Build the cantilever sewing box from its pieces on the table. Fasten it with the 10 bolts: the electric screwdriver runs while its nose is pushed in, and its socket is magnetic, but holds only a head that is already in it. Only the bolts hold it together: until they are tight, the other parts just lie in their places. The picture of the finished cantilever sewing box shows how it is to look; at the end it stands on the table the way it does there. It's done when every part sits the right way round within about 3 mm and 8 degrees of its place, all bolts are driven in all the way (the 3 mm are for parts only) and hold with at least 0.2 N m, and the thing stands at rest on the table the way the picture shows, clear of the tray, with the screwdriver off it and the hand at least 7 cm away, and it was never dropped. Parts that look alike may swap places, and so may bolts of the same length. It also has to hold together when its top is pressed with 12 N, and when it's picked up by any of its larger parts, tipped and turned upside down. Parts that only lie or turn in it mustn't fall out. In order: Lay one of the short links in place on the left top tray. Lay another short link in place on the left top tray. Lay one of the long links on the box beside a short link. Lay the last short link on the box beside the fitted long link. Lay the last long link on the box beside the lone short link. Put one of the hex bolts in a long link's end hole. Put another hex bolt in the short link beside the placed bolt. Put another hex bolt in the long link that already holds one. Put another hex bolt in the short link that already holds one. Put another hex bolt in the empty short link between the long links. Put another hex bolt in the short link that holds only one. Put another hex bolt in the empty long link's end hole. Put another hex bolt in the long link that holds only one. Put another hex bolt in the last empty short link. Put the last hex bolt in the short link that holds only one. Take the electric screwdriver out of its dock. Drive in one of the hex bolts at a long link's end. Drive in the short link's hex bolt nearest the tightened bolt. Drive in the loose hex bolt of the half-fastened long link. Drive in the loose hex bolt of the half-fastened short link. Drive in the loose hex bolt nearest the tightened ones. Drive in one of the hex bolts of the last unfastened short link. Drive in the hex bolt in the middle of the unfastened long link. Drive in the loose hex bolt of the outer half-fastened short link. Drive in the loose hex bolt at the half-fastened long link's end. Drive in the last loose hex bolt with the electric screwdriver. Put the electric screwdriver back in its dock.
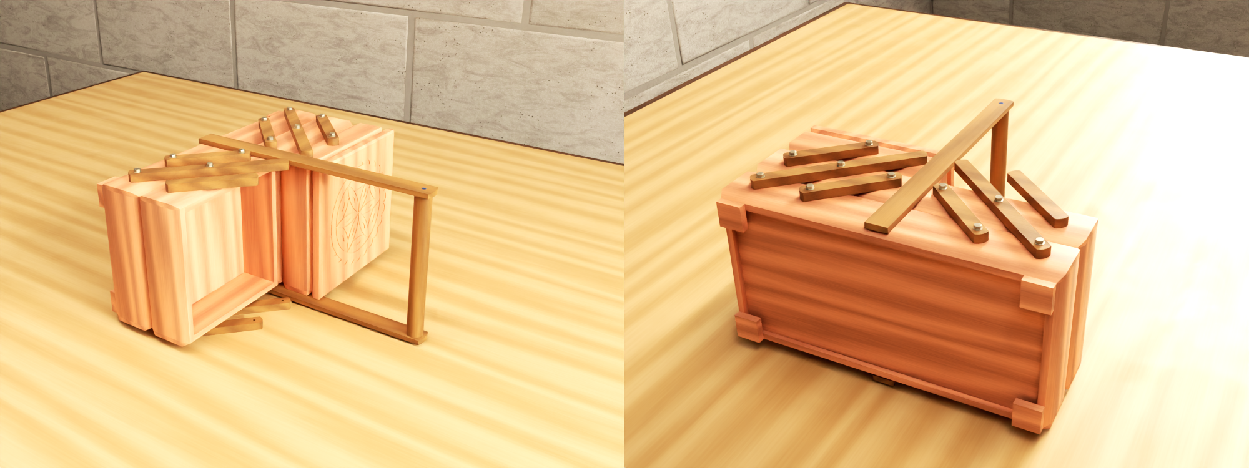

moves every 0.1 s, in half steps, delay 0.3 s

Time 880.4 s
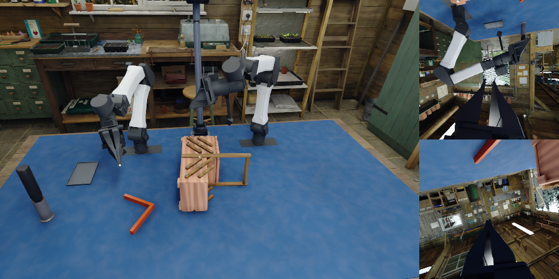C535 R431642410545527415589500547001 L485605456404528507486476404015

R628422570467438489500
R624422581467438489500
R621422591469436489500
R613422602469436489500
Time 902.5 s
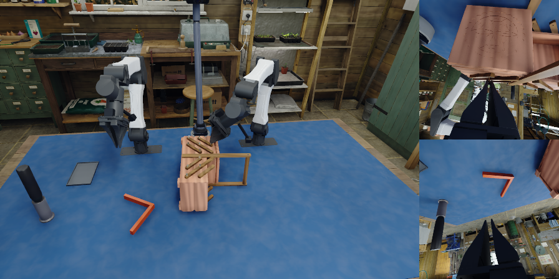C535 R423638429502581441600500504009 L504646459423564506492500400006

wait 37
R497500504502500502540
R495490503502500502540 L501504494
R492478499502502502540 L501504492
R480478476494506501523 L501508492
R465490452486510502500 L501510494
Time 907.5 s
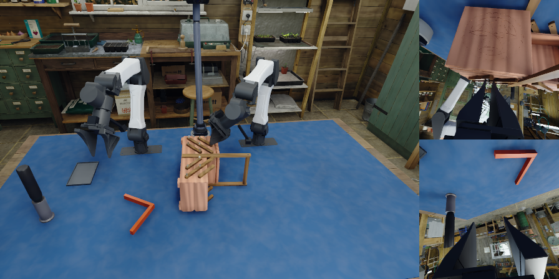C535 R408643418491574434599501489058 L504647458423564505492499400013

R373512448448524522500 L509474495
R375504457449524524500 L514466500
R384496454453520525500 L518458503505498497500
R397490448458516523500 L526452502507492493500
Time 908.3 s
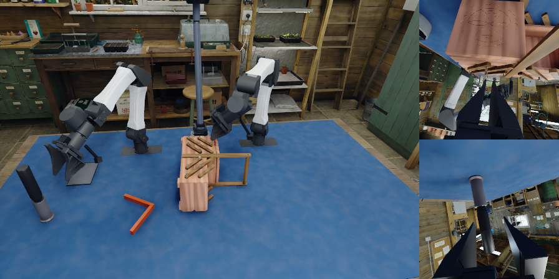C535 R374658408463548420592506461058 L505639456423563502494496400013

R481482466 L638508464516412476500
R486488477493498505500 L641512469518408479500
R487490484 L640512477515406480500
R488492488 L637510480515404484500
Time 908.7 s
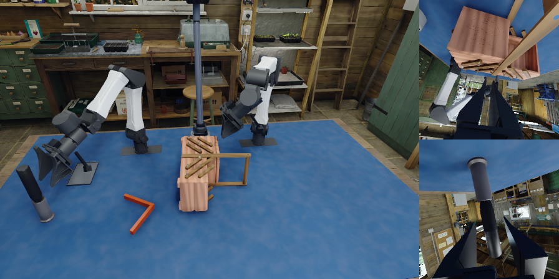C535 R366657400458538417590507457058 L518635451428568488517500401013

L636508488512404486500
L637506492510404487500
L636506498508402489500
L637506504506402491500
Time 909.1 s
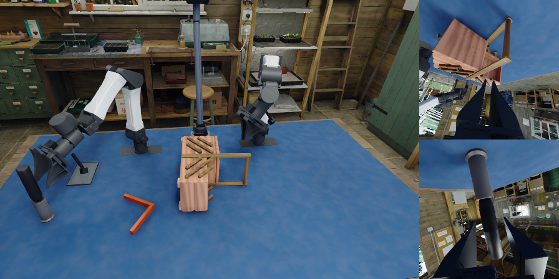C535 R364657398458536417590507457058 L538636448445576466557504418013

L634504512503402492500
L631504518501402494500
L620502524499406494500
L609500526497412495500
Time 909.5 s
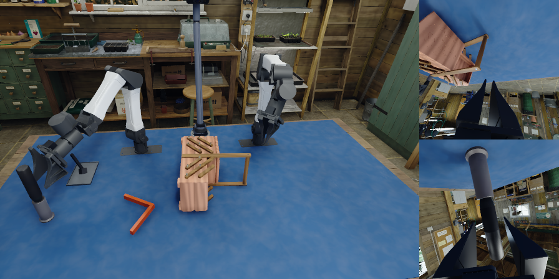C535 R364657398458536417590507457058 L555637447465580451584504446013

L595498528497422495500
L581498526494432497500
L563496521494446497500
L546496514496458497500
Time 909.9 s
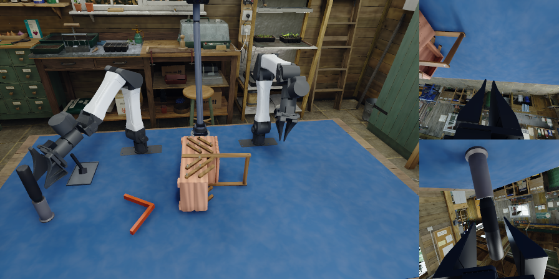C535 R364657398458536417590507457058 L576638452495582443600501493013

L530496505496472497500
hold
hold
hold
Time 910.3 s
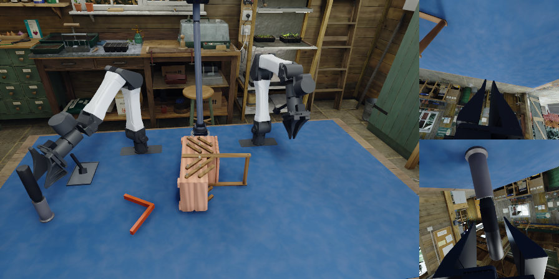C535 R364657398458536417590507457058 L586638456513581443598500522013

hold
hold
hold
hold
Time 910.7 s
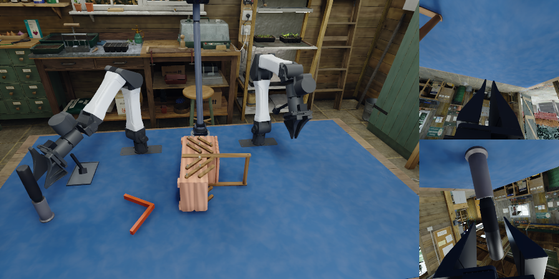C535 R364657398458536417590507457058 L587638456517581444596500528013

hold
hold
hold
hold
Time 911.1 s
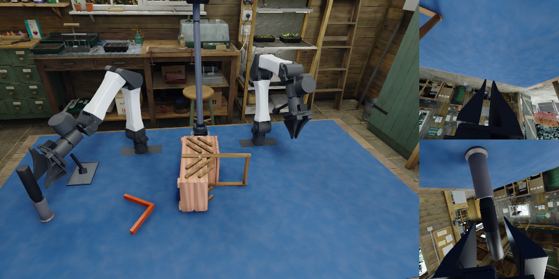C535 R364657398458536417590507457058 L587638456517581444596500528013

hold
hold
hold
hold
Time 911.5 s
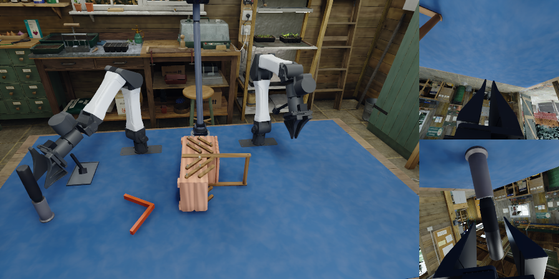C535 R364656398458536417590507457058 L587638456517581444596500528013

hold
hold
hold
hold
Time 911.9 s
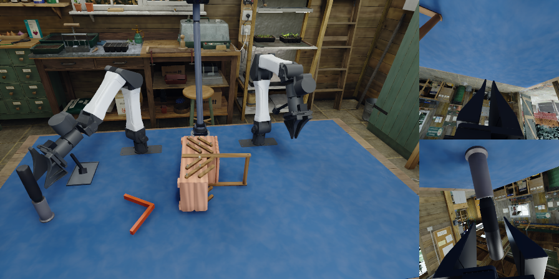C535 R364656398458536417590507457058 L587638456517581444596500528013

hold
hold
hold
hold
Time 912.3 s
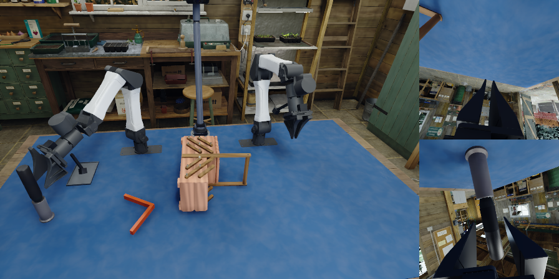C535 R364656398458536417590507457058 L587638456517581444596500528013

hold
hold
hold
hold
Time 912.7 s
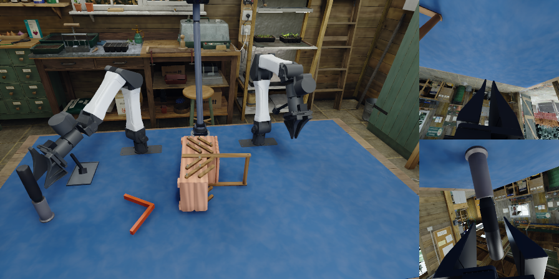C535 R364656398458536417590507457058 L587638456517581444596500528013

hold
hold
hold
hold
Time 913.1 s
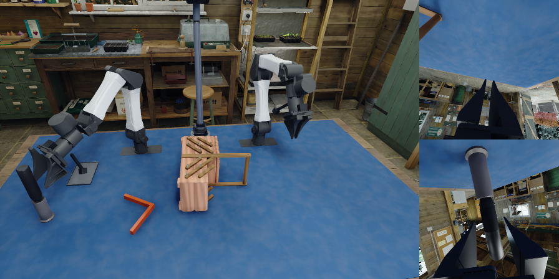C535 R363656398458536417590507457058 L587638456517581444596500528013

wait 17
R499494494
R496496487
R491498478
R487500469
R484500465
R482498465
R483498467
R486498471
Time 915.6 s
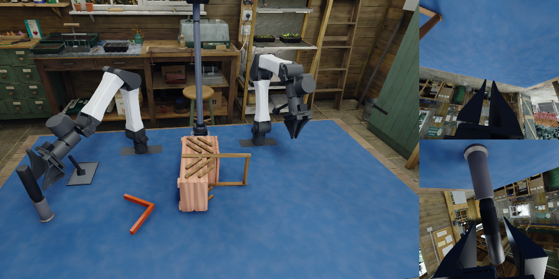C535 R362657395458536417590507458058 L587638456517581444596500528013

R491496478
hold
hold
hold
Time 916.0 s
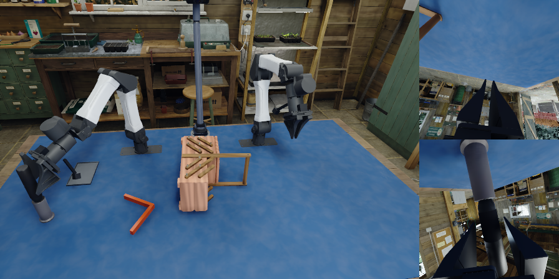C535 R360658391458536417590507458058 L587638456517581444596500528013

R499494494498498502460
R499496494498498502460
R499496494498498502460
R499496496498498502464
hold
